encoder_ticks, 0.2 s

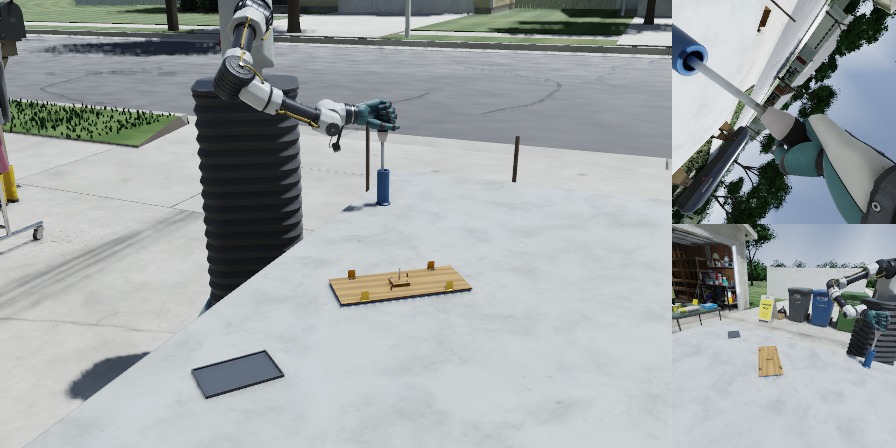R joints -31 65 103 -105 -22 75, 442 -398 269, 86 -50 -5, 50 86 -3, 0, tips 35 64 102, 20 38 67, 6 36 67, -9 33 62, -23 35 56. Torso joints 430. Base. Camera 90 -2349 692, 7 93 -35, 100 -8 -1
1692,2784,3224,855,1794,2898,0,35,64,102,20,38,67,6,36,67,-9,33,62,-23,35,56,430,0,0,2048

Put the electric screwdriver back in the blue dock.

1696,2778,3220,847,1809,2905,0,35,65,102,21,47,59,5,45,61,-9,43,50,-22,43,52,430,0,0,2048
